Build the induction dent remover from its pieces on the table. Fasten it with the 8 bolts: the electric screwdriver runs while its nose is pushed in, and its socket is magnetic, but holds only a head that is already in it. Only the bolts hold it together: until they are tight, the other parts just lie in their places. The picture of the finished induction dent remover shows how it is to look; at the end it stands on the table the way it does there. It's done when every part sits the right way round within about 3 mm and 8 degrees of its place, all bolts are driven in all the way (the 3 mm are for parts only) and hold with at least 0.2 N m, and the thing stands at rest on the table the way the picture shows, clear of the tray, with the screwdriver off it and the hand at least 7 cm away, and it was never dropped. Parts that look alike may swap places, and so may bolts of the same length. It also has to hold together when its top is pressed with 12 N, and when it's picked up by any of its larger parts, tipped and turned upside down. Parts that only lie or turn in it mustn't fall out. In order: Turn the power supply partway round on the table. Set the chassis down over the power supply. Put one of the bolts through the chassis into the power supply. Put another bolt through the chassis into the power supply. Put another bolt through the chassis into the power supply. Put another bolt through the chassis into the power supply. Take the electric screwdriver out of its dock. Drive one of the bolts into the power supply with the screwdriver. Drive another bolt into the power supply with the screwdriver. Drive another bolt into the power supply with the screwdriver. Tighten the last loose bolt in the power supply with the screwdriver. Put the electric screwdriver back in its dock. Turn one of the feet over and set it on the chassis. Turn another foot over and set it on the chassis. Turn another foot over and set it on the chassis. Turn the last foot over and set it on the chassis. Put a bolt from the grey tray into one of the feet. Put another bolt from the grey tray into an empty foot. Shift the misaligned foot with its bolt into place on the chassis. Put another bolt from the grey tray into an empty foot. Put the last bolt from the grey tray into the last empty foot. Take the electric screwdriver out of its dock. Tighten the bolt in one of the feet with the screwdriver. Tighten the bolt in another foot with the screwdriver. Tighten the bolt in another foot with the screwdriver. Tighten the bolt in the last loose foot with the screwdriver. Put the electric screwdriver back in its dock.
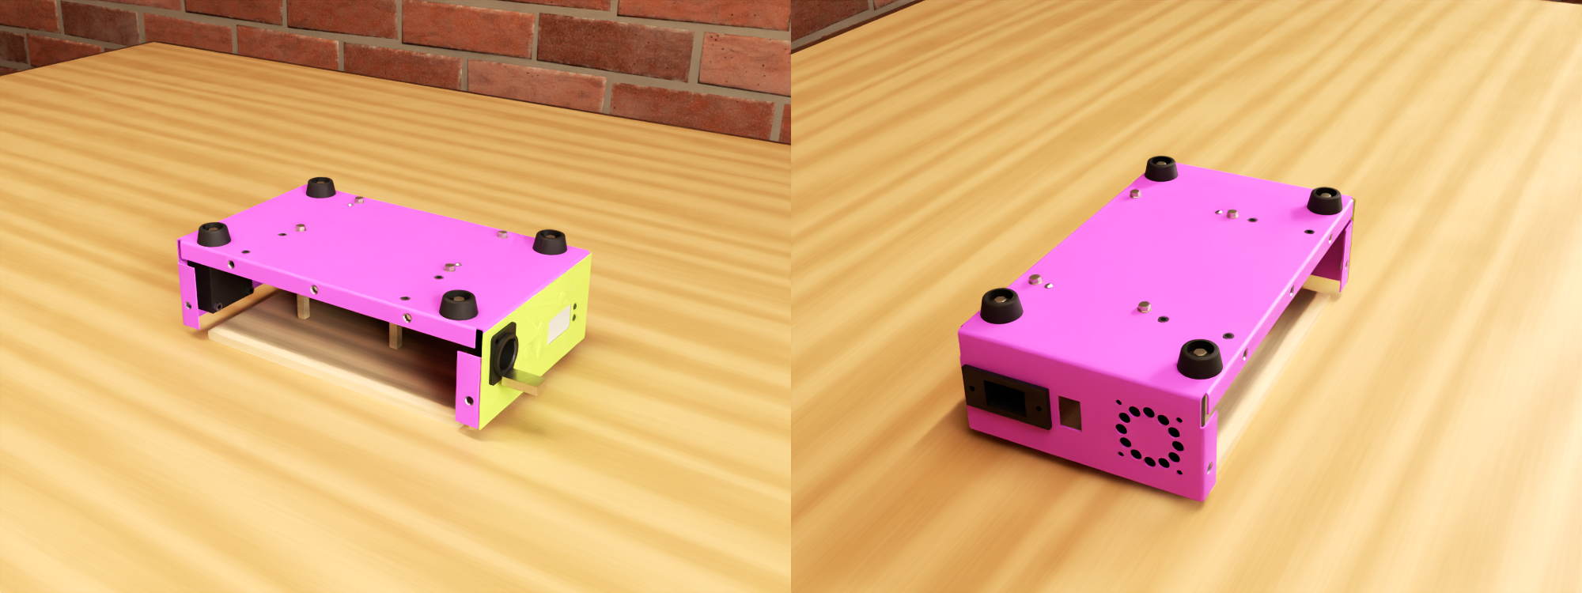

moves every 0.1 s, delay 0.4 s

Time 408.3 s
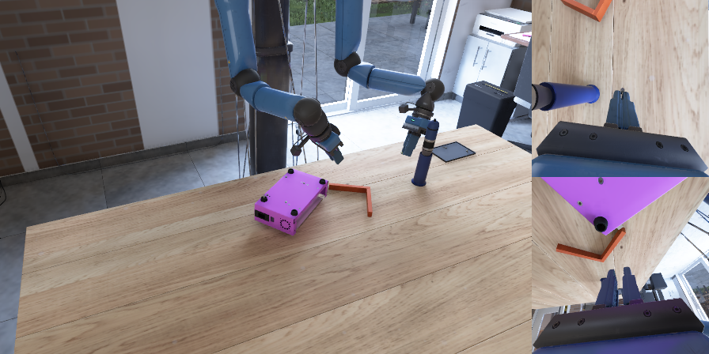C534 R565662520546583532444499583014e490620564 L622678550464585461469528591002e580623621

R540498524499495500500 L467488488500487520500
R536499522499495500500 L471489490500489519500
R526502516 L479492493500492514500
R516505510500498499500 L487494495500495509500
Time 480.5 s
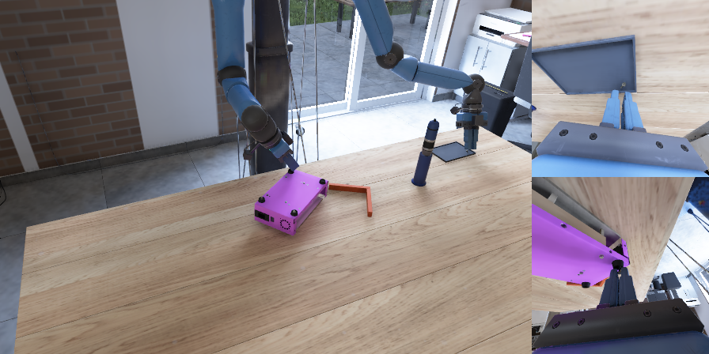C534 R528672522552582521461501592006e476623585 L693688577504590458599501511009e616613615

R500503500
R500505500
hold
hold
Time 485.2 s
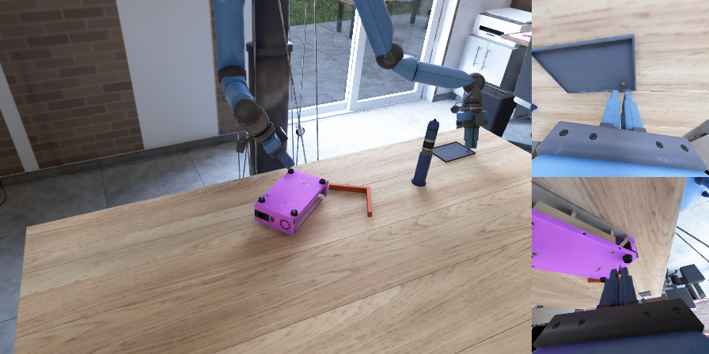C534 R523666514556582509484500599006e476623587 L694686577504590458599501511009e616613616

L500505500
hold
hold
hold
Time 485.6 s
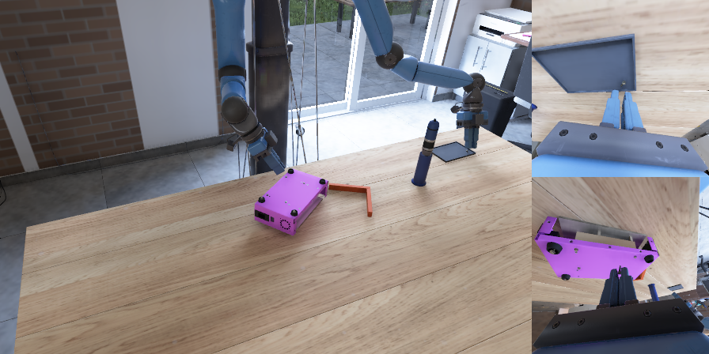C534 R516666504556582493512501599006e476623588 L694687577504590458599501511009e616613616

hold
hold
hold
hold
hold
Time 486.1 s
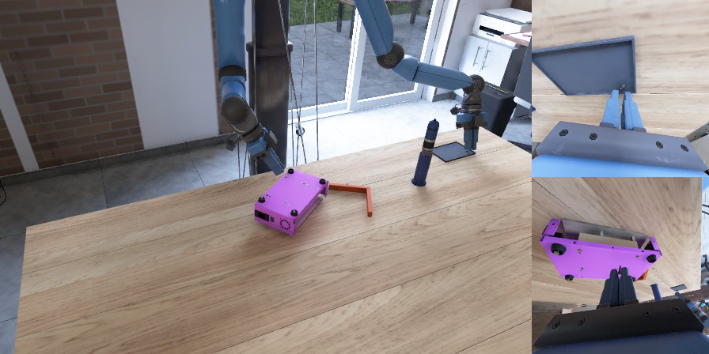C534 R516666504556583492512501599006e476623588 L694688577504590458599501511009e617613615

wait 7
R500498500
R500495500
R501492500 L499499499500499500500
R503490501 L496499498500498501504
R510491504501497499500 L488498496500494505500
R520494507501493499500 L479497493501489510507
R529497510501490500500 L470495489502483515500
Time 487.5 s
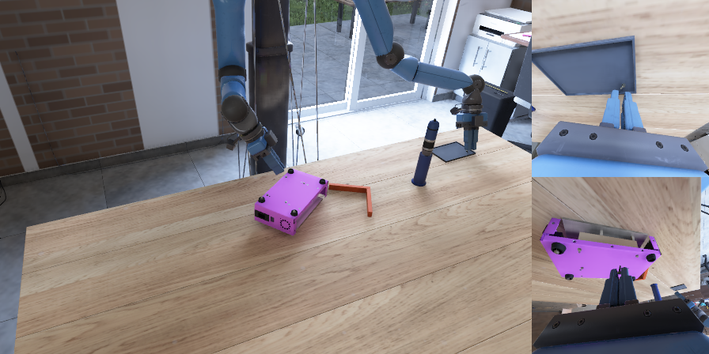C534 R516665504556583492512501599006e476623588 L694688577504590458599501511009e617613615

R534499514501488499500 L463493486502478520508
R538501516501487499500 L457493485502476523500
R540503517501487499500 L455492485503475524500
R539504517501487499500 L453492484504475524500
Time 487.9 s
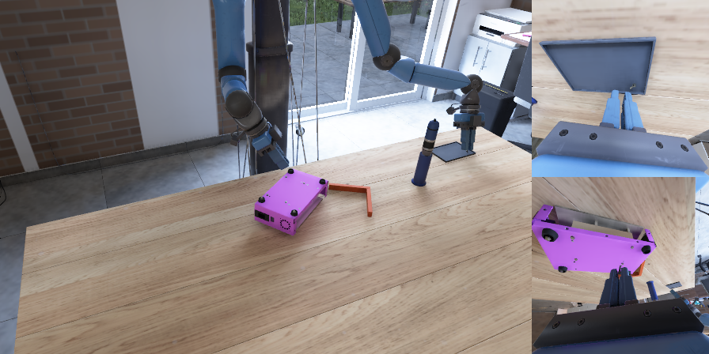C534 R521661506556582496507500600006e476623586 L688687575501591458597509521011e613615615

R538504517501487499500 L452491483505476524500
R537503517500487499500 L452492483505476524500
R537502517500488499500 L453493483505475524500
R539501517500488499500 L452492484506476525500
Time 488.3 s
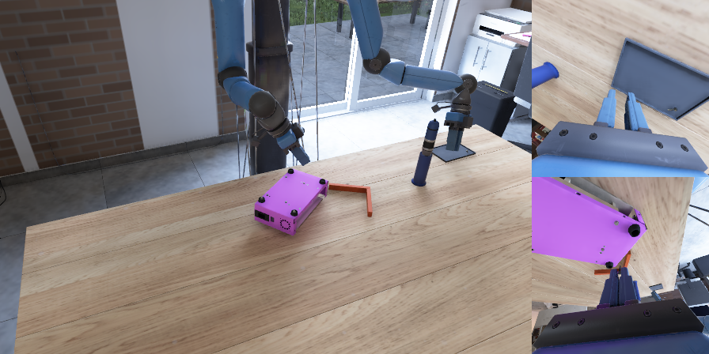C534 R538662513556582508488499599006e477623582 L670684568486590459576536554019e604618615

R542501516500488500500 L451490485507477525500
R542501516500488500500 L453490486508477525500
R539501517500488499500 L455489487509477525500
R537501518499488499500 L454488487509477526500
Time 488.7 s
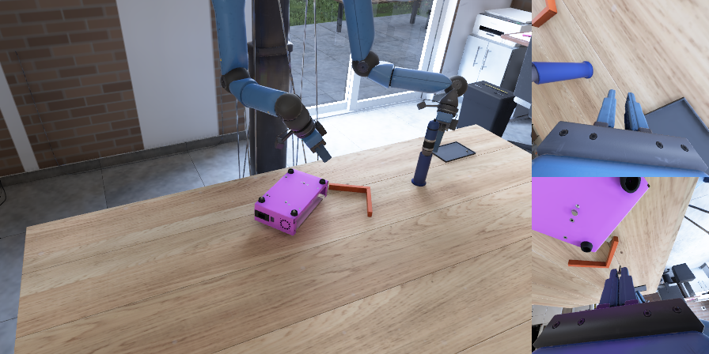C534 R557663522554582520467498594006e482622575 L647680559469584456527552581019e592621616

R536501518499489500500 L452486485509478526500
R536501518499490500500 L452485485510479526500
R536500518499490500500 L454485487510480526500
R531500516499491500500 L461489490508484522500
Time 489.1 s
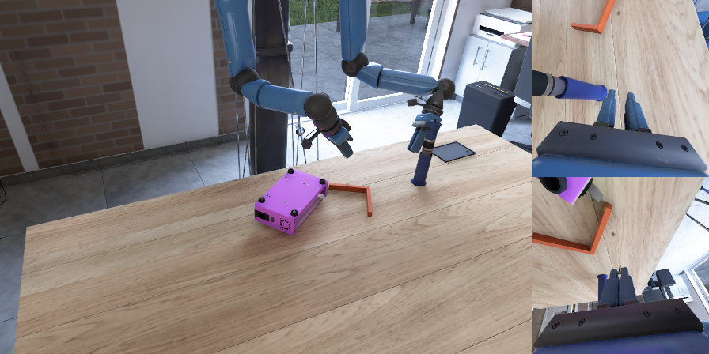C534 R573664529550582529452499588006e489621570 L629676553456577453483544588019e585622618

R523499513499493500500 L469493492506488517500
R514499508499496499500 L479496493504492511500
R507499503 L489498495501496505500
L495500497500499502500
